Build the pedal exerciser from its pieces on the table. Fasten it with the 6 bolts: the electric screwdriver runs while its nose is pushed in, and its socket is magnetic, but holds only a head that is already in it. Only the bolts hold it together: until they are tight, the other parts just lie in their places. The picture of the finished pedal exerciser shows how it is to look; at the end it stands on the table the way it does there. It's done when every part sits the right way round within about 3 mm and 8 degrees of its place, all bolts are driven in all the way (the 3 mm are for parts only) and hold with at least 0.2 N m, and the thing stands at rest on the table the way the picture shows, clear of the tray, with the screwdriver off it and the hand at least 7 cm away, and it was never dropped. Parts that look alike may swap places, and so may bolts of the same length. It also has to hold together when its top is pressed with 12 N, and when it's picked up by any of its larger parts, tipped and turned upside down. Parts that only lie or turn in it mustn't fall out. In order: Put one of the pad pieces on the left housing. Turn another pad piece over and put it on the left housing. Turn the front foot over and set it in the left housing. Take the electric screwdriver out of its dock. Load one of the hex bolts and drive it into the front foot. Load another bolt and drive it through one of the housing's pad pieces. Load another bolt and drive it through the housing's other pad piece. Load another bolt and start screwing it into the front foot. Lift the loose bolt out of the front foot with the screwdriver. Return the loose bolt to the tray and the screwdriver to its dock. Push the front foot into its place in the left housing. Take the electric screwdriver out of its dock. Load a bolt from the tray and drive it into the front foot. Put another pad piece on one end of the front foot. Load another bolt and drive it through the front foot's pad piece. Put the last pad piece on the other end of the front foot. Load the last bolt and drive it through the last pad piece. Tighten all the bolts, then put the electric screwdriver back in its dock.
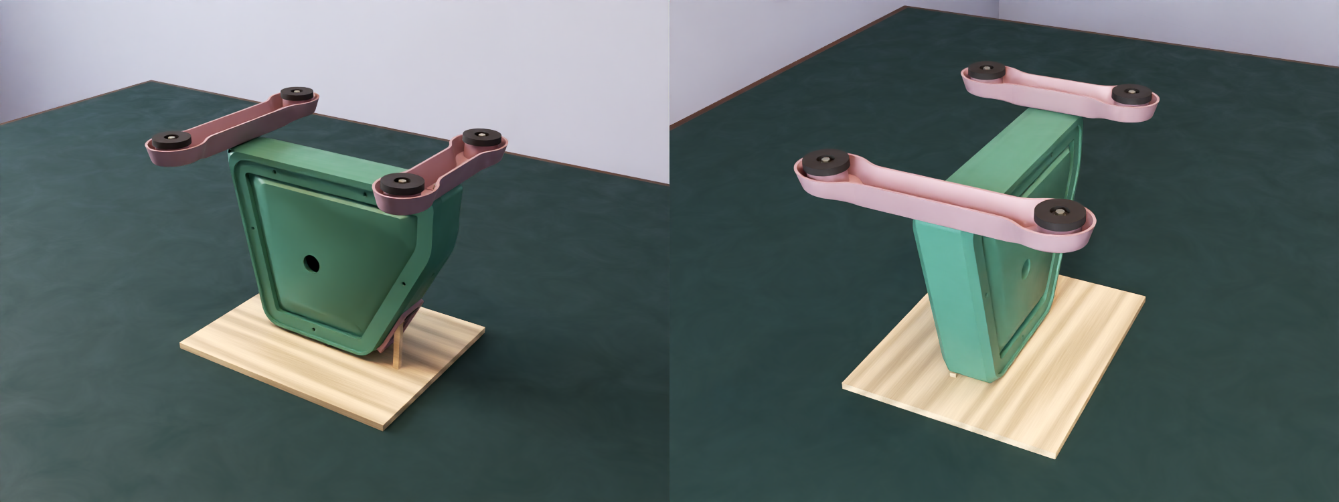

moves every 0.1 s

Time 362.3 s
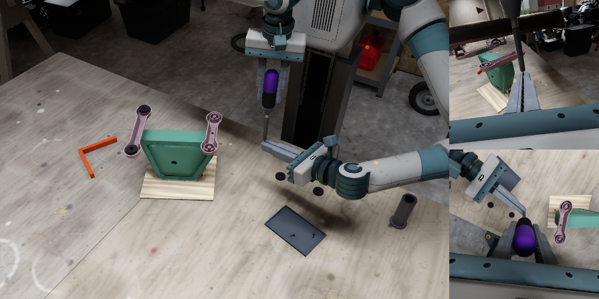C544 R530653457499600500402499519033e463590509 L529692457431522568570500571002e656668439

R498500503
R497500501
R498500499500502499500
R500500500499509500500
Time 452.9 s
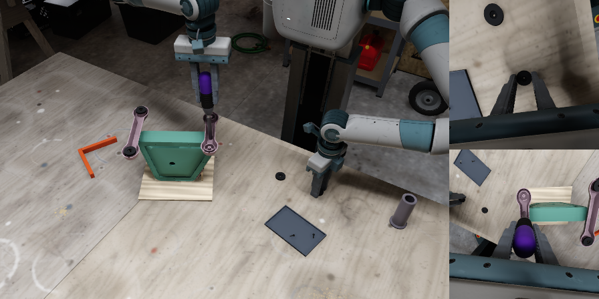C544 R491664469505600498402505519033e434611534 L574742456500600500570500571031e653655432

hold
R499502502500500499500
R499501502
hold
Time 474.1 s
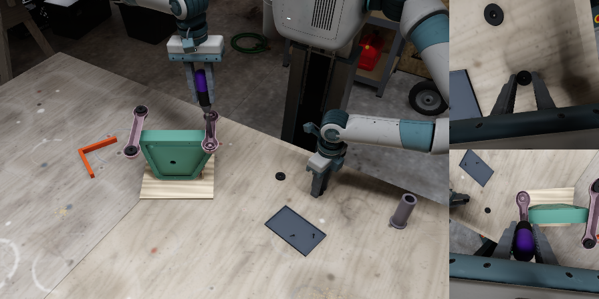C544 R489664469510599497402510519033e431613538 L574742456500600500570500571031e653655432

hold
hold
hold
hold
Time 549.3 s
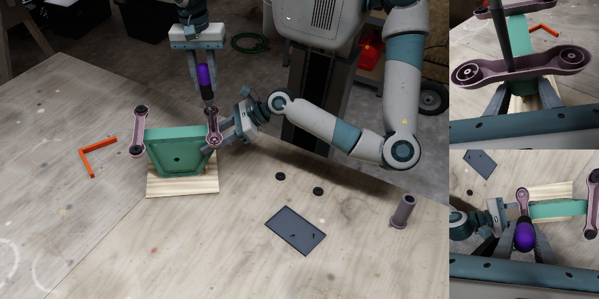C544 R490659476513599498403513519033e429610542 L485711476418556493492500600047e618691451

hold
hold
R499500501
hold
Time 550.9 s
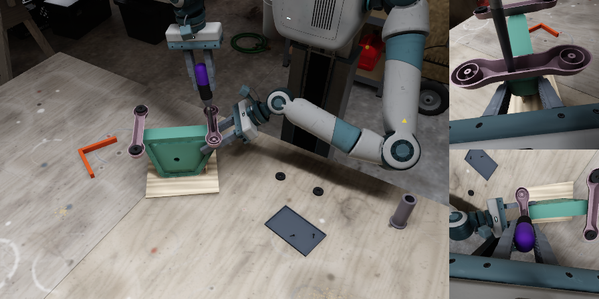C544 R489659476514599498403514519033e428611543 L485711476418557493492500600047e618690450

hold
hold
hold
hold
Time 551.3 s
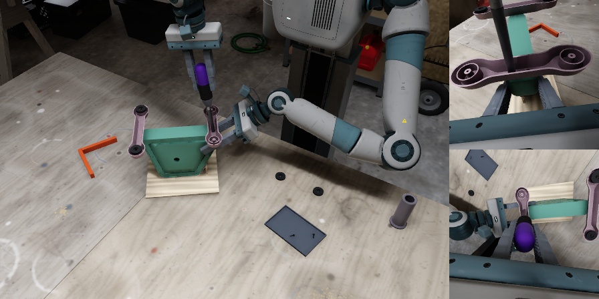C544 R489659476514599498403515519033e428611543 L485711476418557493492500600047e618691451

hold
hold
hold
hold
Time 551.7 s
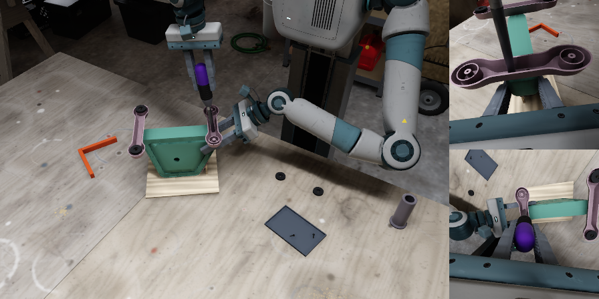C544 R489659476514599498403514519033e428611543 L485711476418557493492500600047e618691451

hold
hold
hold
hold
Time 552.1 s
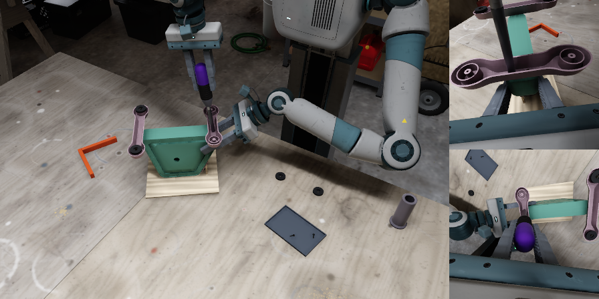C544 R489659476514599498403514519033e428611543 L485711476418557493492500600047e618691451

hold
hold
hold
hold
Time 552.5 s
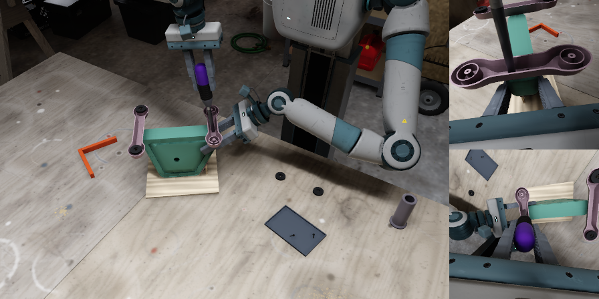C544 R489659476514599497403515519033e428611543 L485711476418557493492500600047e618691451

hold
hold
hold
hold
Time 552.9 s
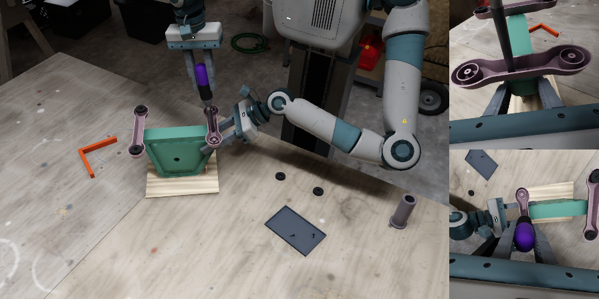C544 R489659476514599497403515519033e428611543 L485711476418556493492500600047e618691451

hold
hold
hold
hold
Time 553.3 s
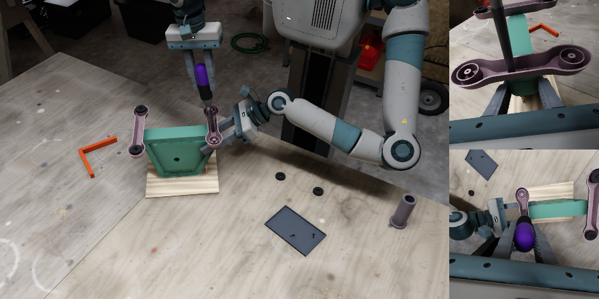C544 R489659476514599497403515519033e428611543 L485711476418556493492500600047e618691451

hold
hold
hold
hold
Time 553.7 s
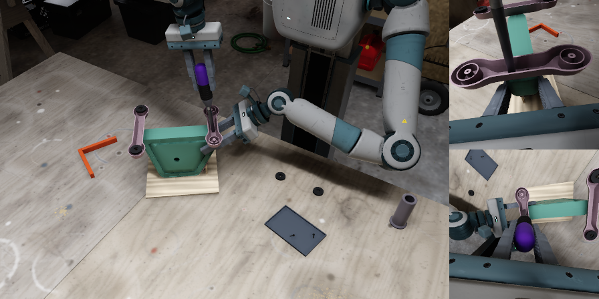C544 R489659476514599498403515519033e428611543 L485711476418556493492500600047e618691451

hold
hold
hold
hold
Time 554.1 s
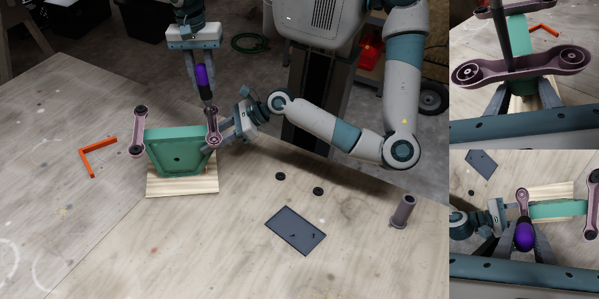C544 R489659476514599498403515519033e428611543 L485711476418556493492500600047e618691451

hold
hold
hold
hold
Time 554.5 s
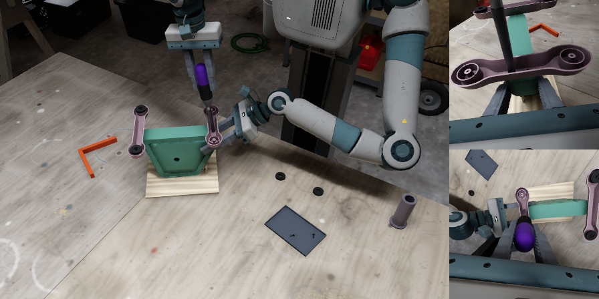C544 R489659476515599497403515519033e428611543 L485711476418556493492500600047e618691451

R501501502
R504501502500501501500
R507500502500501504500
R509500502500500506500
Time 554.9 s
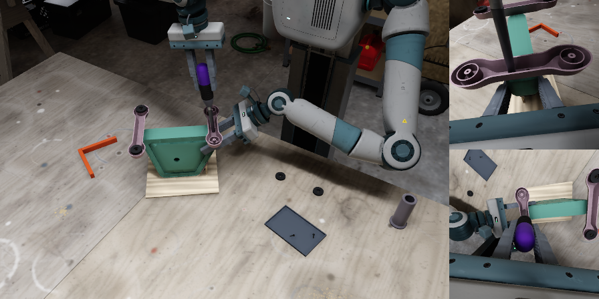C544 R490659476512599497403512519033e429610542 L485711476418556493492500600047e618691451

R508500502500500505500
R506500502
R503501502500500502500
R502499502
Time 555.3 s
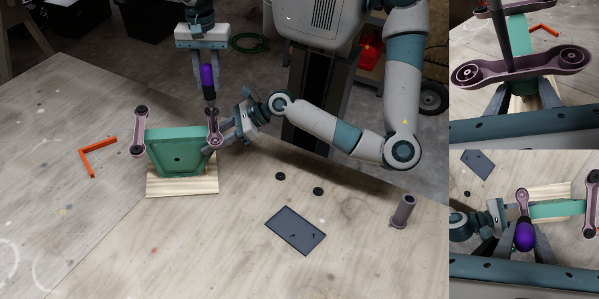C544 R492659476508600497402509519033e430609540 L486711476417556493492500600047e619691451

R501499502
hold
hold
hold
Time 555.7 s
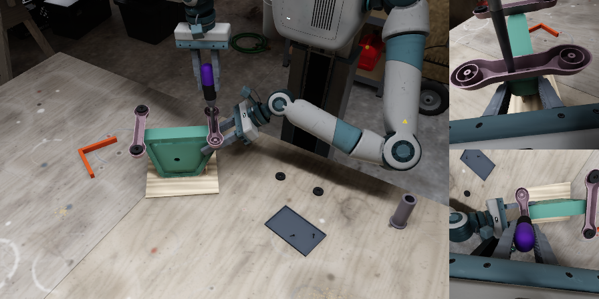C544 R492659476508600497402508519033e430609540 L486711476417556493492500600047e619691451

hold
hold
hold
hold
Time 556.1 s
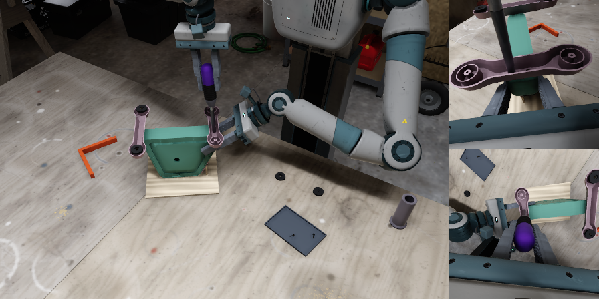C544 R492659476508600497402509519033e430609540 L486711476417556493492500600047e619691451

hold
R500500501500500500514
R500500501500500500511
hold
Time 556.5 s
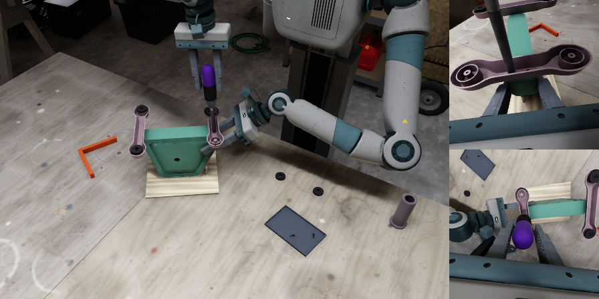C544 R492659476508600497402509519044e430609540 L486711476418556493492500600047e619691451

hold
R501503501
R502510502
R502515502
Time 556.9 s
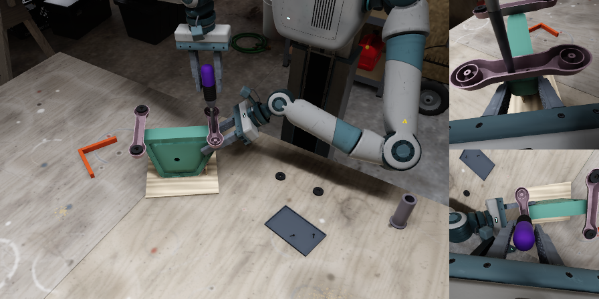C544 R492661476508600497402508519044e430610540 L486711476418556493492500600047e619691451

R502513502
hold
hold
hold
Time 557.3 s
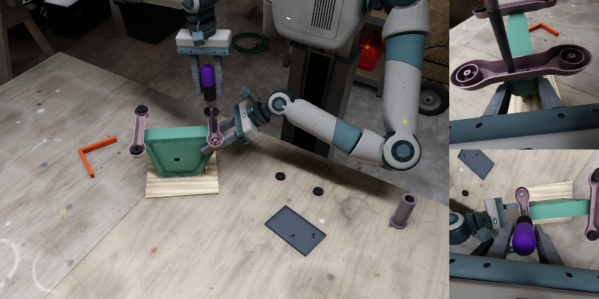C544 R492664477508600497402509519044e430612540 L486711476418556493492500600047e619691451

R500499501500500500460
R500499501500500500460
R500499501500500500460
R500499501500500500490
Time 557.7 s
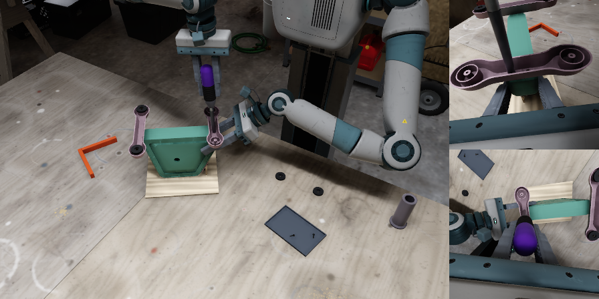C544 R492664477508600497402509519033e430612540 L486711476418556493492500600047e618691451

R501499501500500501490
R501499501500500500490
hold
hold
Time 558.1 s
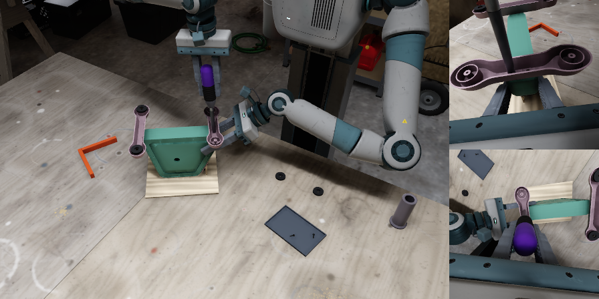C544 R492664477508600497402508519033e430612540 L486711476418556493492500600047e618691451

hold
hold
hold
hold
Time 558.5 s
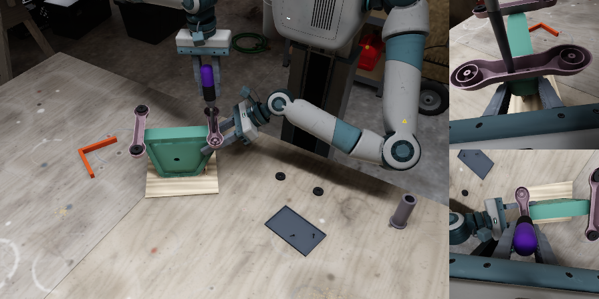C544 R492664477508600497402508519033e430612540 L485711476418556493492500600047e618691451

hold
hold
hold
hold
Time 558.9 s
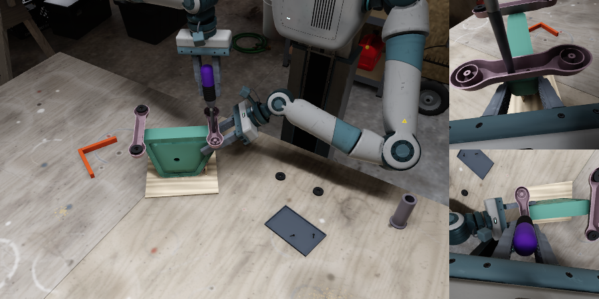C544 R492664477508600497402508519033e430612539 L485711476418557494492500600047e618691451

hold
hold
hold
hold
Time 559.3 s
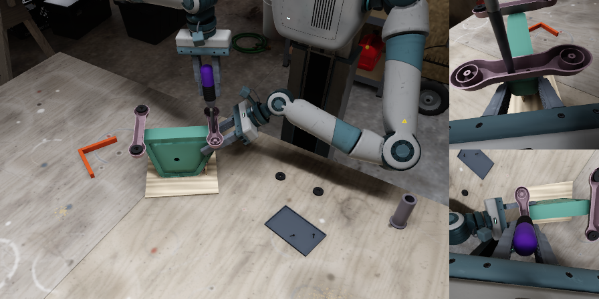C544 R492664477508600497402508519033e430612540 L485712476418557494492500600047e618691451

hold
hold
R500498501
hold
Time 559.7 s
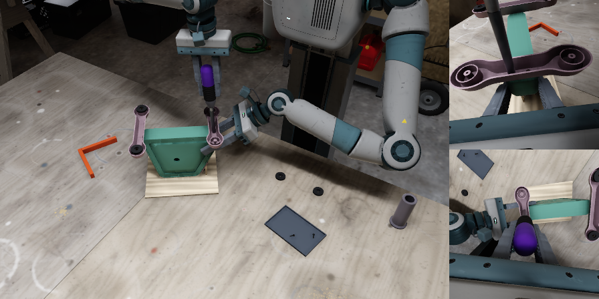C544 R492664477508600497402508519033e430612539 L485712476418557494492500600047e618691451

hold
hold
R501498501499500500500
hold
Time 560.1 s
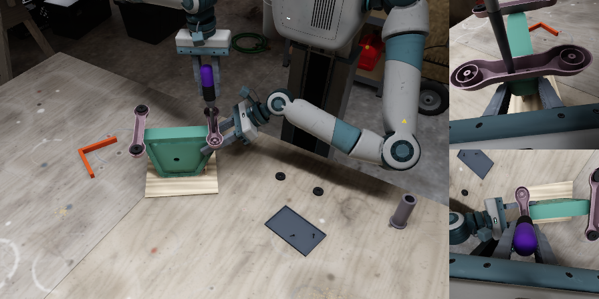C544 R492664477508600498402508519033e430612540 L485712476418557494492500600047e618691451

R501499500
R501498500
hold
hold
